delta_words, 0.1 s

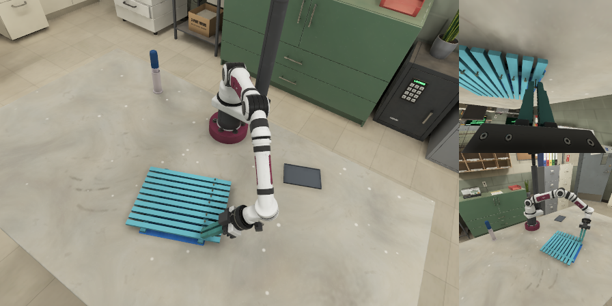R -2 856 404, -67 74 3, -5 0 -100, 6. Camera 902, 7 75 65, 100 -9 0

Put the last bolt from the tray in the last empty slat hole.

R down 2 close 6
